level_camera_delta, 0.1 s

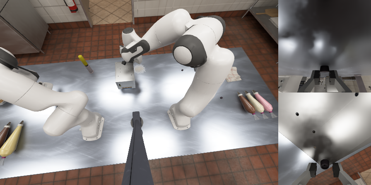R -67 721 605, 1 100 0, -83 0 55, 32. L -755 868 336, 54 84 6, -10 0 99, 18. Camera 889, 0 92 39, 100 0 0

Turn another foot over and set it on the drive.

R500497500 L500500500500500500494
